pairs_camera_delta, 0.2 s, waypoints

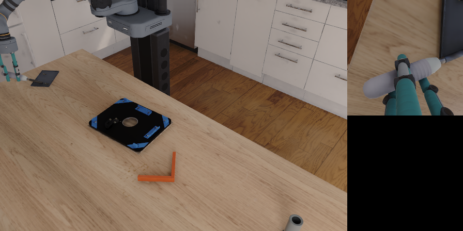R -809 -193 1563, 2 88 47, 88 -23 41, 45. Base. Camera 1651, 0 -77 -64

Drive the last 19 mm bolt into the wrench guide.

position x=+6 y=+2 z=+7 rotation rx=+0.1 ry=+1.1 rz=+0.9 grip=-14 | base forward=+0 left=+1 turn_left=+0.0
